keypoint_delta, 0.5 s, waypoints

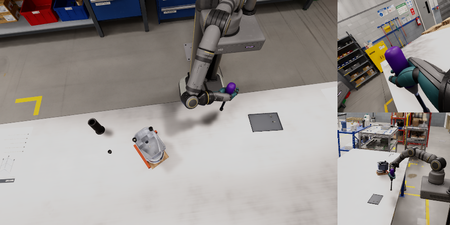R 258 718 494, 59 24 77, 79 0 -61, 0, tips 13 42 102, 17 66 106, 3 44 104. Base. Camera 870, -4 89 46, 100 4 0

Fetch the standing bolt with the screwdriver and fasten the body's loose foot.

R482500523563500439548500437t499507497i500499500m501497499
